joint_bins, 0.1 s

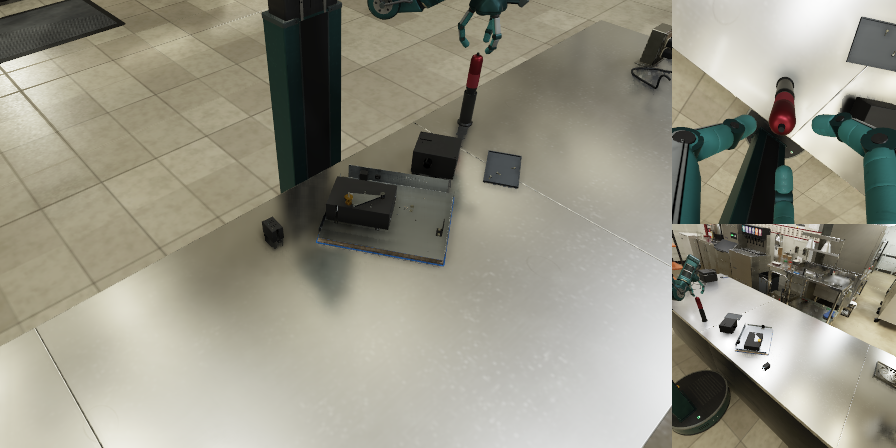R joints -32 13 109 39 -102 126, 363 256 266, -1 1 -100, 19 -98 -1, 60, tips 0 -38 152, 33 19 152, -33 19 152. Torso joints 839. Base. Camera 1154 -1002 932, -54 48 -69, 67 74 0

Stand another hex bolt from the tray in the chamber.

128 128 128 128 128 128 103 128 128 128 128 128 128 128 128 128 128 128 128 128
